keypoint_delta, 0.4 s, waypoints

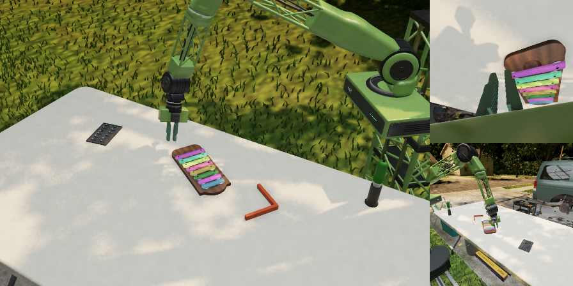R -169 1061 1463, -9 94 -33, 94 19 27, 15. Base. Camera 1123, 1 59 81, 100 -1 0

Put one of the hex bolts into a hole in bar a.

R475495497516508512501509538
